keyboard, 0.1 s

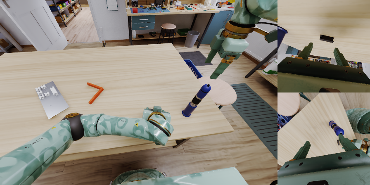R 292 247 329, 0 100 0, -23 0 -97, 95. L 84 457 247, 12 71 69, -98 0 18, 70. Base. Camera 520, 0 78 63, 100 0 0

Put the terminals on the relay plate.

L> d3 f1
